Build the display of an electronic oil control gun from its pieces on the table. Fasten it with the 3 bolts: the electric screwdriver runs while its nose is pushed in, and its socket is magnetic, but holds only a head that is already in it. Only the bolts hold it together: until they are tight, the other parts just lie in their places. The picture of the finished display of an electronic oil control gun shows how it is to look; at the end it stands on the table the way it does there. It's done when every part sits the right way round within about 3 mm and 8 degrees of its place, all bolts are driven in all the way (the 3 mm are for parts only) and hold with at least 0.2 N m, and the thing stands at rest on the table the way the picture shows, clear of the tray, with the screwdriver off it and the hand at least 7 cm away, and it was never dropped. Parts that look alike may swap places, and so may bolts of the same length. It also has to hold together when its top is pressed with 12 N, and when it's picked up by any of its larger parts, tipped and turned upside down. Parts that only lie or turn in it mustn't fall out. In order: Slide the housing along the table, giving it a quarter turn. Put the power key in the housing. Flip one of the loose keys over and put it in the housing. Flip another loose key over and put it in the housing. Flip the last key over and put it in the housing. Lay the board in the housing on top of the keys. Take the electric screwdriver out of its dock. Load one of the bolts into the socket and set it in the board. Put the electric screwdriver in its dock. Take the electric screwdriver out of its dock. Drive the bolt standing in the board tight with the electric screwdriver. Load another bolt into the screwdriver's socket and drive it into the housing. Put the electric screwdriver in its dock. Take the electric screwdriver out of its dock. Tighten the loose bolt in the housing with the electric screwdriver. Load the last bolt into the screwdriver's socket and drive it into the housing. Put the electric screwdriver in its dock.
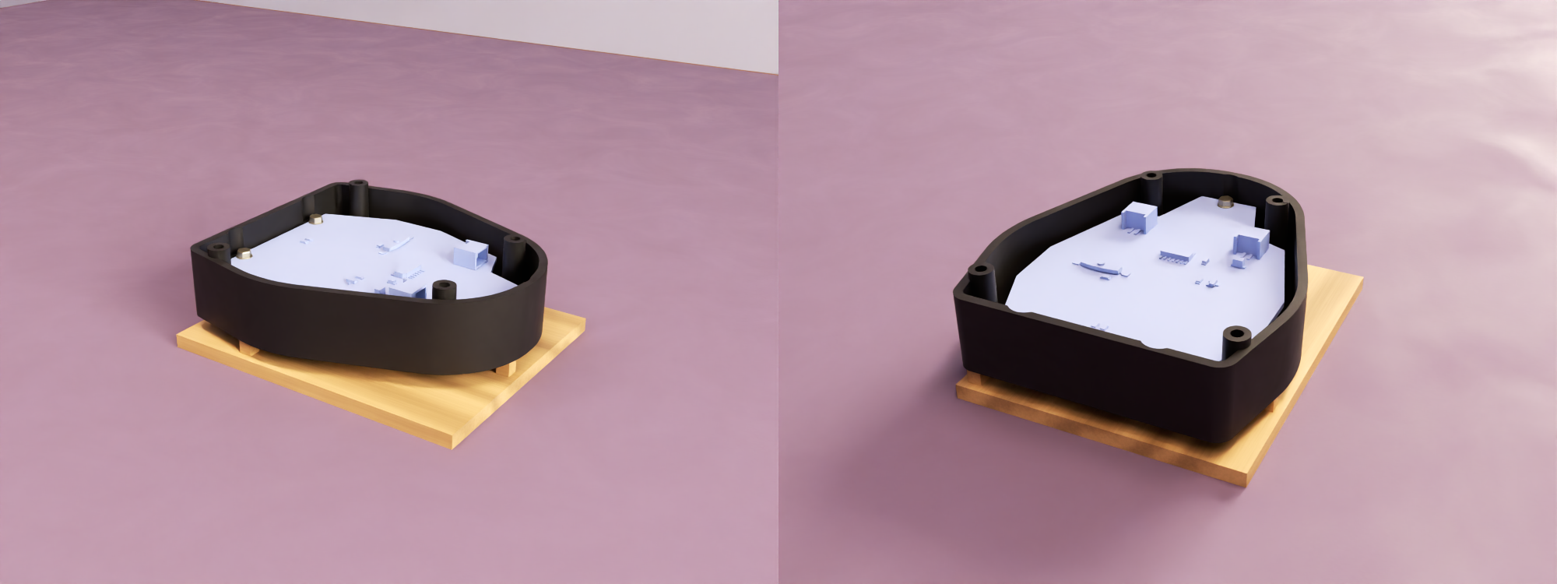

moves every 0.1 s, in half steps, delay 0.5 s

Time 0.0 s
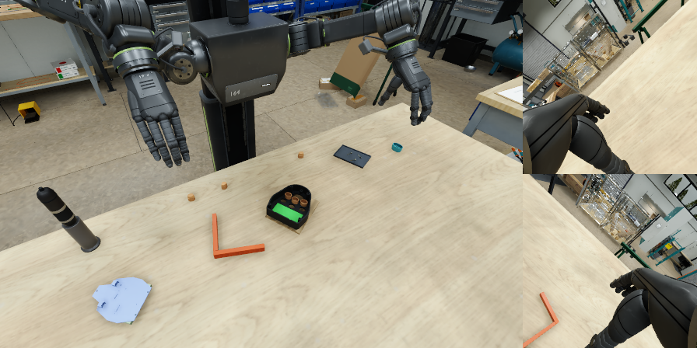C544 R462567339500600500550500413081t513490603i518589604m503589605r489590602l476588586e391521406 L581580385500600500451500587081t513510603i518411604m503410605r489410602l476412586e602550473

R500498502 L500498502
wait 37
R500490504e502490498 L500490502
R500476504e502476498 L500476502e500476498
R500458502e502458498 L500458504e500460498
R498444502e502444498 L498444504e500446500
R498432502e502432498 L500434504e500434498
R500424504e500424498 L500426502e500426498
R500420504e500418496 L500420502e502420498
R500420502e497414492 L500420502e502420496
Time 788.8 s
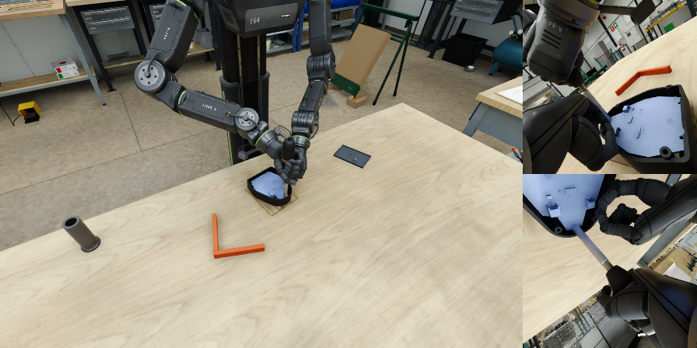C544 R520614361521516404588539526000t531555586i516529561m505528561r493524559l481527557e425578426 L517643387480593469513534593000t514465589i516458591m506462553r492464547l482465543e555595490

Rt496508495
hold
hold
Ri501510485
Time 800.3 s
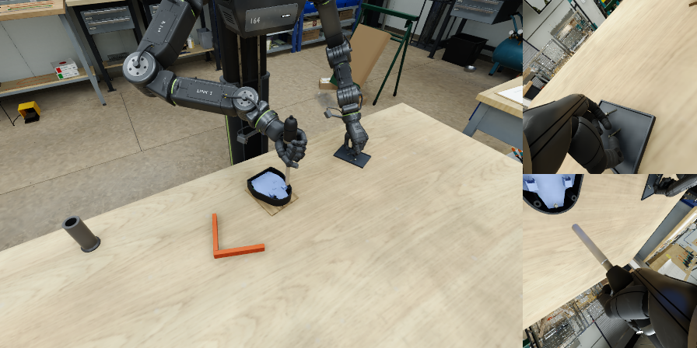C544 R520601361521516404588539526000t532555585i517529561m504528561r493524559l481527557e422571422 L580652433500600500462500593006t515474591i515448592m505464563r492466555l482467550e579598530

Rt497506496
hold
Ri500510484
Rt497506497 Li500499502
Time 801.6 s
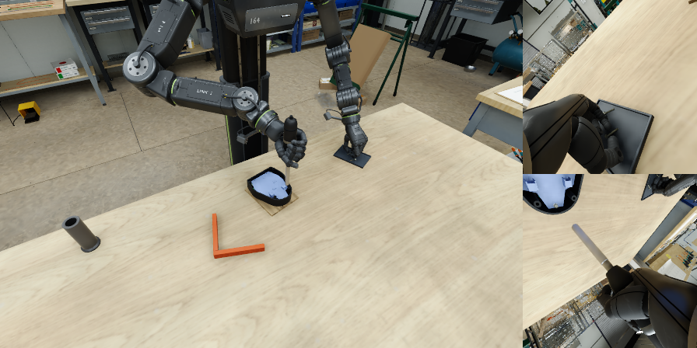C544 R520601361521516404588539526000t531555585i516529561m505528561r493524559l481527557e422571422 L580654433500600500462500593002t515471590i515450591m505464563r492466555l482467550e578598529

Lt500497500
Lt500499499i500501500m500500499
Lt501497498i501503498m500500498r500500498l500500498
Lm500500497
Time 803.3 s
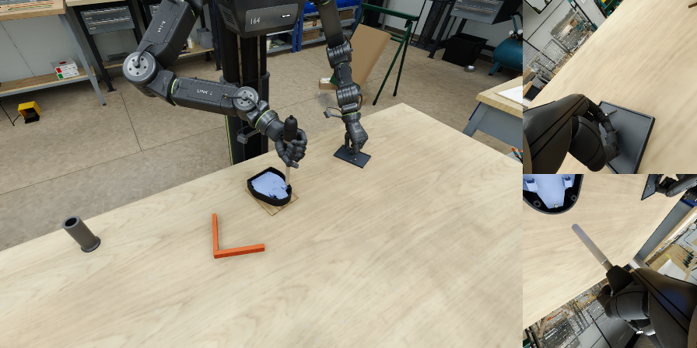C544 R520601361521516404588539526000t531555585i516529561m505528561r493524559l481527557e422571422 L580651433500600500462500593000t515467590i516456591m505463554r492466549l482466544e580597529

Rm500508482
hold
hold
hold
Rm501507481
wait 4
Ri502510484
hold
hold
Rm500508482
Rl500506480 Lt500497499
hold
Ri501510485
hold
hold
hold
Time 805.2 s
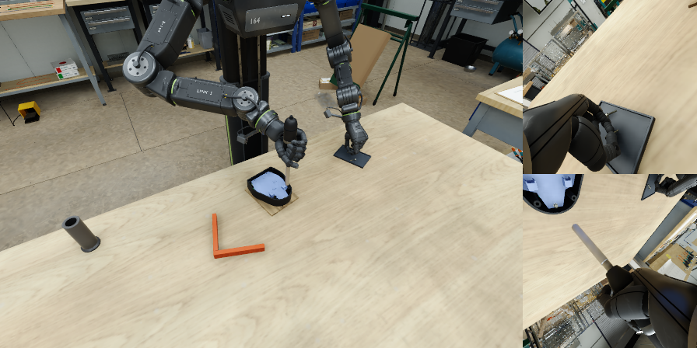C544 R520601361521516404588539526000t532555585i517529561m505528561r493524559l481527557e422571422 L580651433500600500462500593000t515467590i516456591m505463554r492465548l482465544e580597529

hold
hold
Rm499507481
hold
Rl501506480 L505498512500492500500
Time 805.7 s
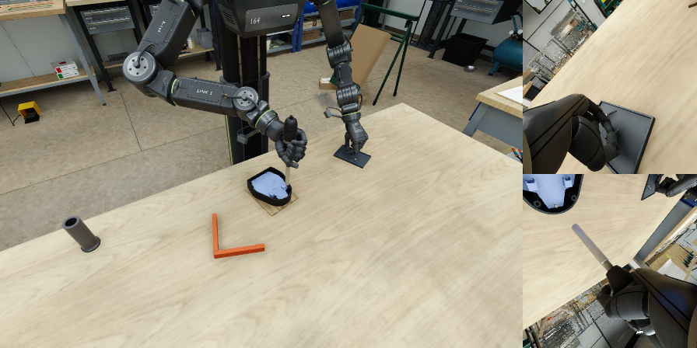C544 R520601361521516404588539526000t531555585i517529561m505528561r493524559l481527557e422571422 L580651433500600500462500593000t515467590i516456592m505463554r492465548l482465544e580597529

L512496527500482500500
Ri500510484 L519496543500470500500
L525494554498464500500
Rm500508481 L526496560500460500500i500504497
L528496562500458498500
Rt498506496 L528498562500456498500i501504497
L528500562500456498500
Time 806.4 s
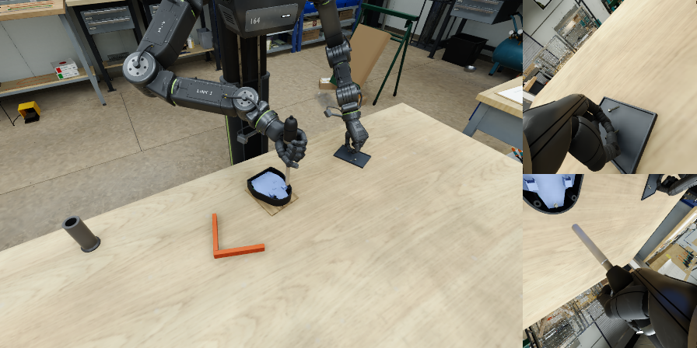C544 R520601361521516404588539526000t531555585i516529561m504528561r493524559l481527557e422571422 L582651437500600500454500589000t515467590i516456591m505463554r492465548l482465544e578598533

L528500562500456500500
Ri501510484 L528500564500456500500
Rt497506497m501508481 L530502564500456500500e476500529
L530504562502456498500
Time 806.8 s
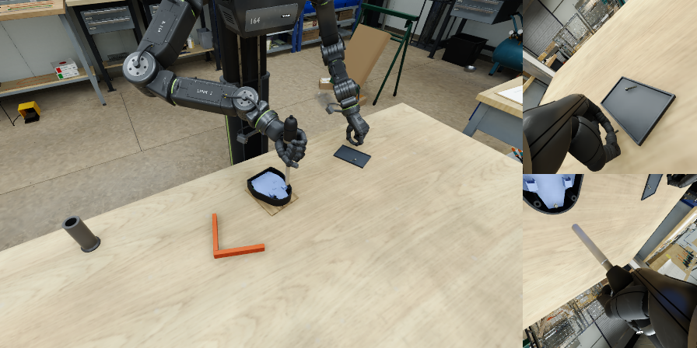C544 R520601361521516404588539526000t531555585i516529561m504528561r493524559l481527557e422571422 L587650447500600500433500574000t515467590i516456591m505463554r492465548l482465544e573599541

L526506556502460498500
Rt497507496 L523508550502464498500
L516512535500474500500
L509516521500486500500
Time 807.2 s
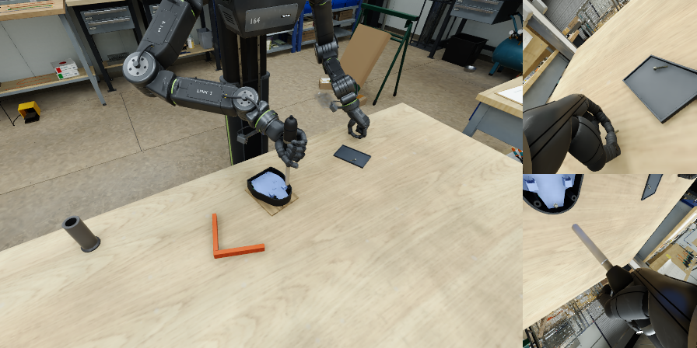C544 R520601361521516404588539526000t532555585i516529561m505528561r493524559l481527557e422571422 L592651458500600500416500554000t515467590i516457591m505463554r492465548l482465544e568599547

L503514508t500499500i500502499
Lt500501500i500499500
hold
Rm500508481 Lt500502500i500498500
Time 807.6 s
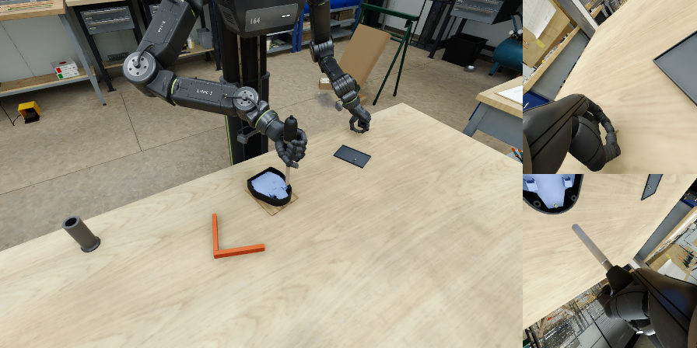C544 R520601361521516404588539526000t532555585i516529561m505528561r493524559l481527557e422571422 L596652467500600500406500534000t515467590i516457591m505463554r492465548l482465544e564599550

L500500502t500503500i500497500
Lt500506500i499492500m500501504r500500502l500502502
Lm500500505r500503503l501502503
Lt500503500m500500505r500501505l500501504
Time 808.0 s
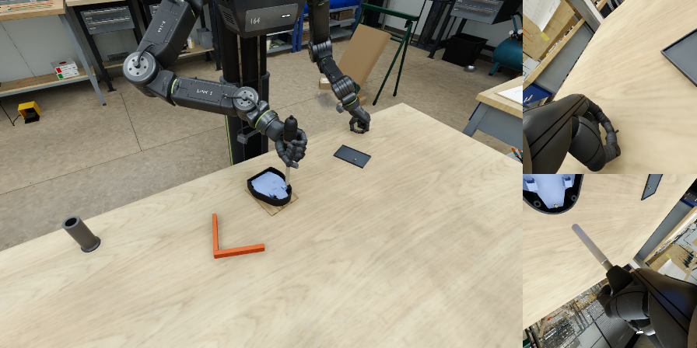C544 R520601361521516404588539526000t532555585i516529561m505528561r493524559l481527557e422571422 L597654468500600500405500532000t515467590i516456591m505463554r492465548l482465544e563599550

Lm500500504l500500503
Lm500500503r500499503l500500503
Lr500500502
Ll500500502
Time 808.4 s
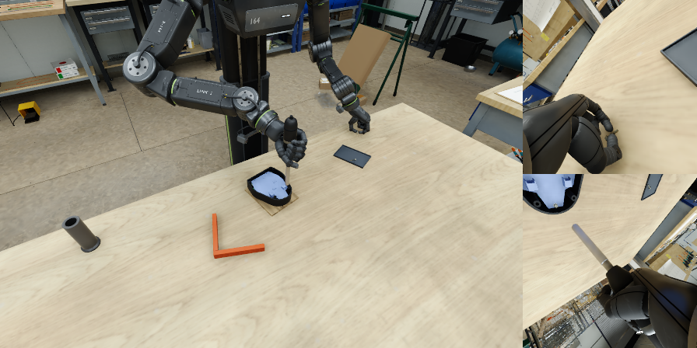C544 R520601361521516404588539526000t532555585i516529561m505528561r493524559l481527557e422571422 L597654468500600500405500532004t515472590i516449591m505464558r492466550l482467545e563599550

Lr500500501
hold
Rm499508482
Rt496507496
hold
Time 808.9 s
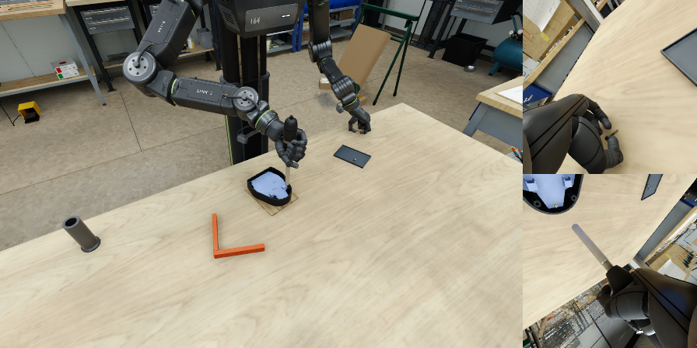C544 R520601361521516404588539526000t531555585i516529561m504528561r493524559l481527557e422571422 L597654468500600500405500532006t514473590i515447591m505463562r492466555l482467550e563599550

hold
Rt498507496
Rm500507481
L500492502
L500480502
Ri502510484 L500472502500506500500t500501500i499500500
L498470502500518500500
L498476502500530500500
Rm501508481 L500486500500538500500e546476527
L500492500500542500500
L500494500500544500500
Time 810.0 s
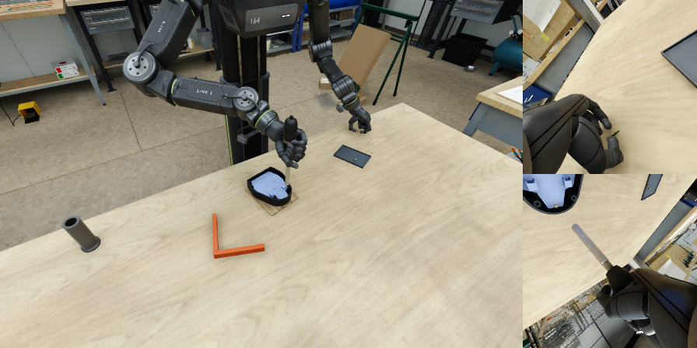C544 R520601361521516404588539526000t532555586i516529561m504528561r493524559l481527557e422571422 L597652468500600500405500532006t515473590i515447591m505463562r492466555l482467550e564599551

Ri501510485 L500494502500544500500
L500496502498544502500
L500496502498544502500
L500494502500544502500
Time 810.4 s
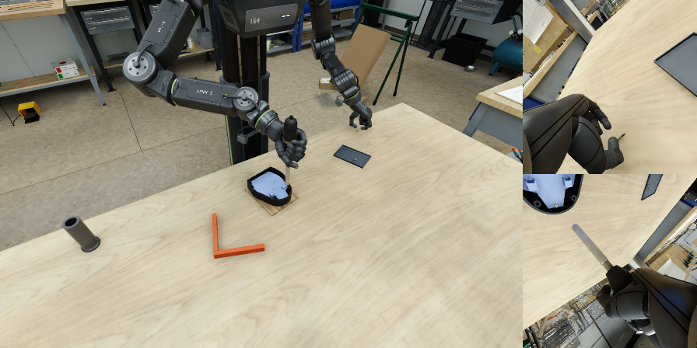C544 R520601361521516404588539526000t532555586i517528561m505528561r493524559l481527557e422571422 L597649468501600501413500549007t514474590i515447591m505463562r492466555l482467550e571595555

Rm500508482 L500494500500544500500
L500494500500546500500
Ri500510484 L500496500498546500500
L500496500500546502500
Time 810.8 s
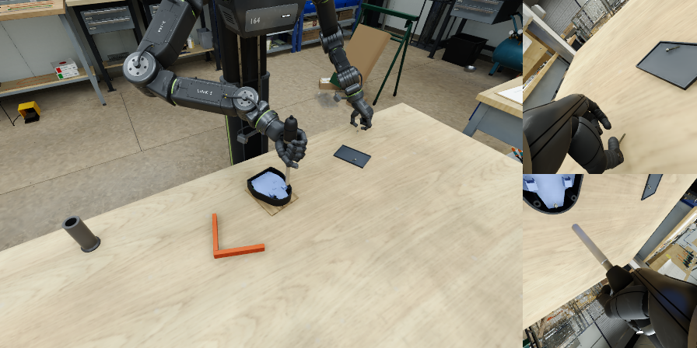C544 R520601361521516404588539526000t532555586i517529561m505528561r493524559l481527557e422571422 L597648467501600500429500571007t514474590i515447591m505463562r492466555l482467550e580589559

L500496500500544502500
L500496500500544502500
Rt496507495m499507481 L500496502500544502500
L500496502500544500500
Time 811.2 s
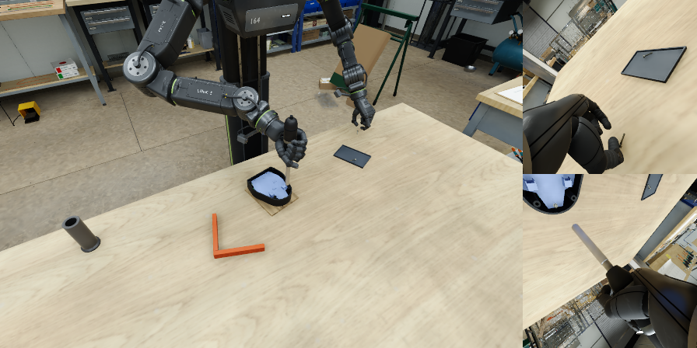C544 R520601361521516404588539526000t532555586i517529561m505528561r493524559l481527557e422571422 L597647467501600501452500588007t514474590i515447591m505463562r492466555l482467550e590582561

L500496502500544500500
Rt497507496 L500496500498544500500
L500498500500546502500
L500498500500546502500
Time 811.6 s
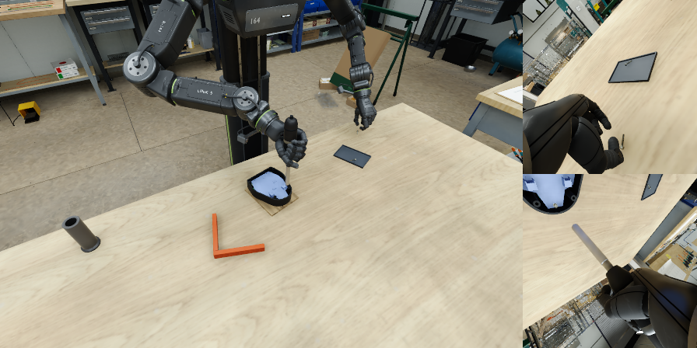C544 R520601361521516404588539526000t532555586i516529561m505528561r493524559l481527557e422571422 L597647467501600500478500597007t514474590i515447591m505463562r492466555l482467550e599574559

Rm500508481 L502498500500544500500
L502498502500544500500
Rt497507496 L500498502500544500500
Ri501510484 L500498500500544500500
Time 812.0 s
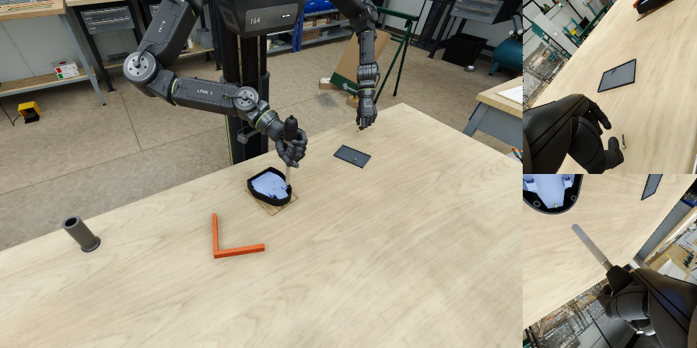C544 R520601361521516404588539526000t531555585i516529561m504528561r493524559l481527557e422571422 L597646467501600500505500600007t514474590i515447591m505463562r492466555l482467550e608566554

Rl500506480 L498498500500544502500
Rm501508481 L496498500500546502500
L496500500500546502500
L498500500500546500500
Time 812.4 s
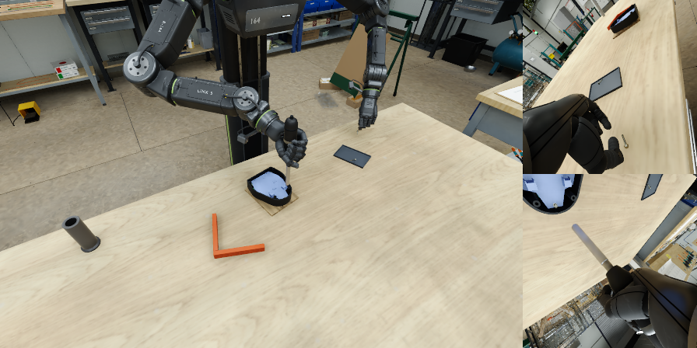C544 R520601361521516404588539526000t531555585i516529561m504528561r493524559l481527557e422571422 L597646467501600500533500595007t514474590i515447591m505463562r492466555l482467550e613561549

L498500500500544500500e500512474
L498500500498544500500
L498500500500544500500
L498502500500546500500
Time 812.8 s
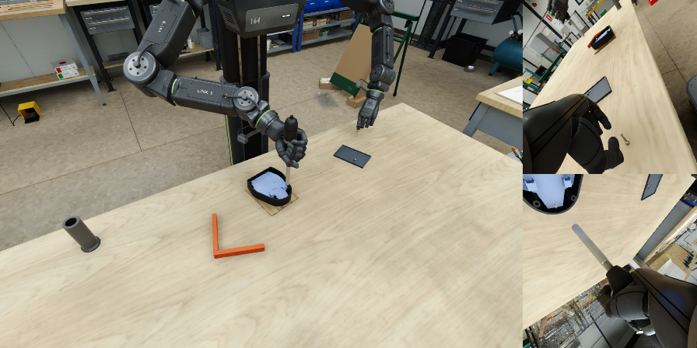C544 R520601361521516404588539526000t531555585i516529561m505528561r493524559l481527557e422571422 L597646467500600500557500582007t514474590i515447591m505463562r492466555l482467550e614561545

L498502500500546500500
L498502500500544500500
Rl501506480 L500502500500544500500
Rm500508481 L500502500500544500500
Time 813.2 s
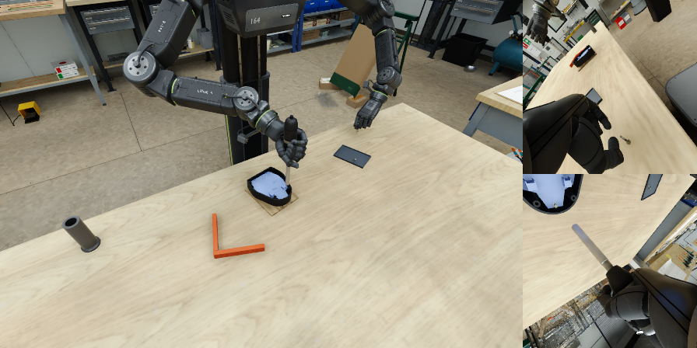C544 R520601361521516404588539526000t531555585i516529561m505528561r493524559l481527557e422571422 L597647466500600500577500563007t514474590i515447591m505463562r492466555l482467550e614564541

L498502500500544500500
L498502500500544498500
L498502500500544498500
L500502500502542498500
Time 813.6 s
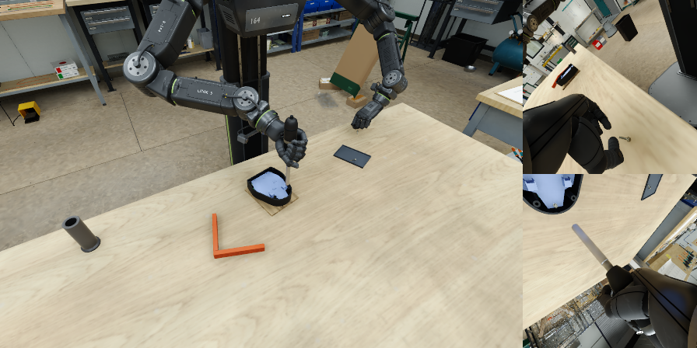C544 R520601361521516404588539526000t531555585i516529561m505528561r493524559l481527557e422571422 L597647466499600499592501539007t514474590i515447591m505463562r492466555l482467550e613567535

L500502500502532500500
L500500500502520500500
Ri502510484 L500498500500508500500
hold
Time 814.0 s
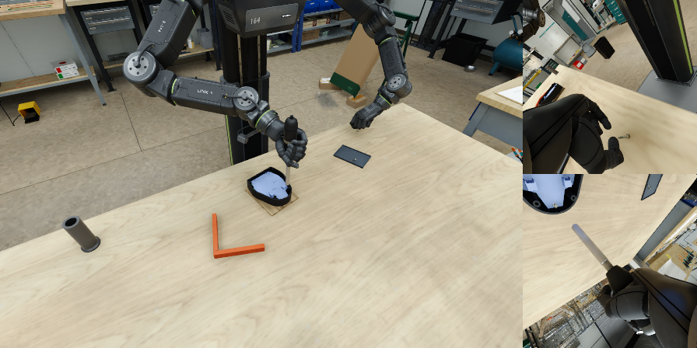C544 R520601361521516404588539526000t531555585i516529561m505528561r493524559l481527557e422571422 L597648466500600499599501512007t514474590i515447591m505463562r492466555l482467550e612569529

hold
hold
Rt497507496
hold
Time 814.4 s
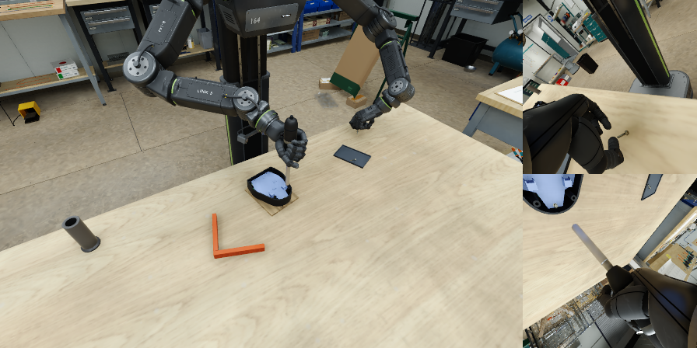C544 R520601361521516404588539526000t531555585i516529561m505528561r493524559l481527557e422571422 L597648466499600500600501494007t514474590i515447591m505463562r492466555l482467550e612570525

hold
Ri501510485
Rm499508482
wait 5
Rm500507481
hold
hold
Ri500510484
hold
L498502504
Rm501508482 L499512510
L499520514
L501522514
L499520512
L499516508e498502494
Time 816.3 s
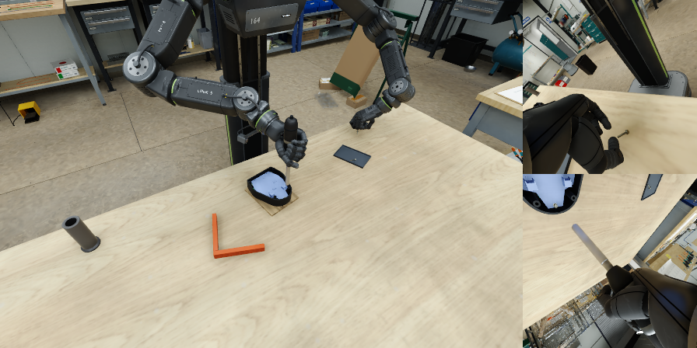C544 R520601361521516404588539526000t531555585i516529561m504528561r493524559l481527557e422571422 L597648466499600500600501494007t514474590i515447591m505463562r492466555l482467550e612570525

Ri501510484 L498512504
L498510502
L500508502
Rm500507481 L500506502
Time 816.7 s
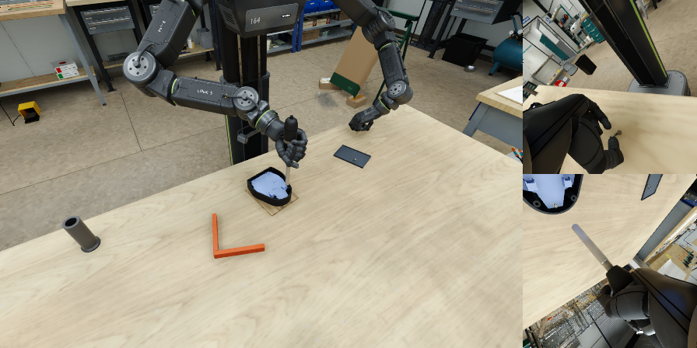C544 R520601361521516404588539526000t531555585i516529561m505528561r493524559l481527557e422571422 L597652468499600500600501494007t514474590i515447591m505463562r492466555l482467550e611571526

hold
Rt498507496
hold
Rl500506480
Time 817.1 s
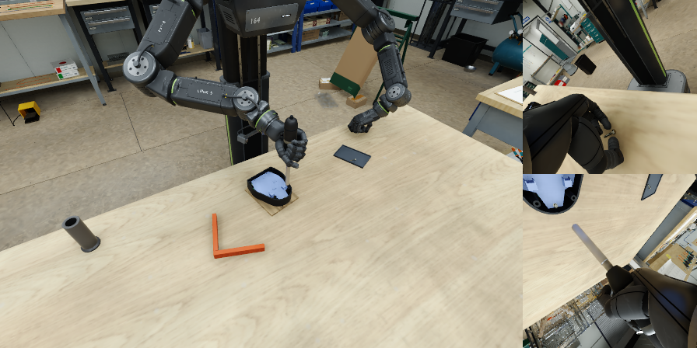C544 R520601361521516404588539526000t531555585i516529561m505528561r493524559l481527557e422571422 L597654468499600500600501494007t514474590i515447591m505463562r492466555l482467550e610571525

Lt500499501i500499502
hold
L500502502
L500500502t500497500i500503501
Lt500496500i500504501
Rt497507495 Lt500496500i500505500
Lt500497500i501505500
Lt500498500i501505500
Lt500497500i501504500
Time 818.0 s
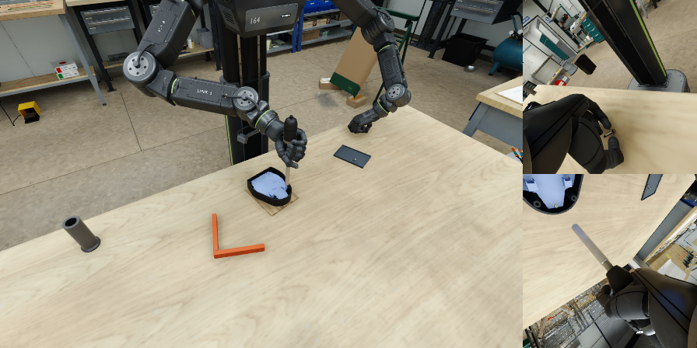C544 R520601361521516404588539526000t532555586i516529561m505528561r493524559l481527557e422571422 L597654468499600500600501494006t515474590i515447591m505463562r492466555l482467550e610571525

Rl501506480 Lt500497500i500504500
Rt497507497m499508481 Lt500496500i499499500
Lt500500499i500501500
Lt501498498i501503498m500500499r500500499l500500499
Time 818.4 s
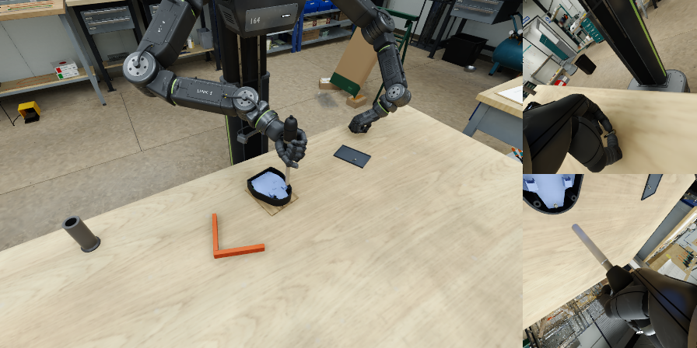C544 R520601361521516404588539526000t532555585i516529561m505528561r493524559l481527557e422571422 L597654468499600500600501494000t515470590i516453591m505463562r492466555l482467550e610571525

Lt501498498i501504498m500500497r500500497l501500498
L500496504
L500492504t500497499m500500497l501500498
Rt496508495m500508482 L500484504m500500497r500500498l500500498
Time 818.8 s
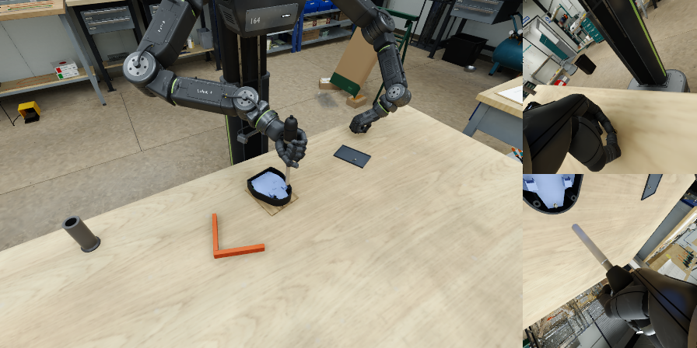C544 R520601361521516404588539526000t532555585i516529561m504528561r493524559l481527557e422571422 L597654468499600500600501494000t514467591i516455591m505463562r492466555l482467550e610571525

L500476502i500503499r500500498l500500498
L498468500m500500497r500500498l500500498
L498468500r500500498l500500498
Rm501507481 Li501504498
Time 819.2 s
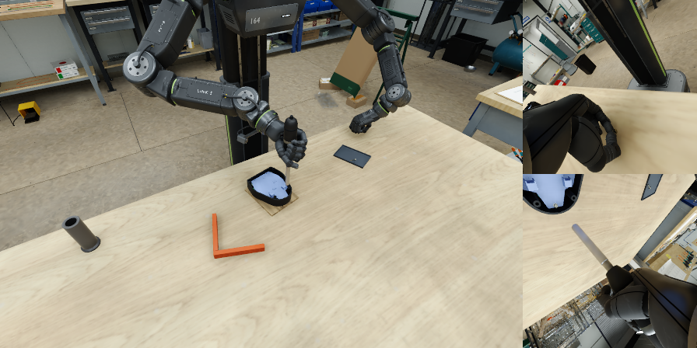C544 R520601361521516404588539526000t532554586i516529561m504528561r493524559l481527557e422571422 L597654468499600500600501494000t515467589i516456591m505463559r492466553l483467548e611571525

L498490502m500499499r500499498l500499499
Lt501497499
L500498502l500499499
hold
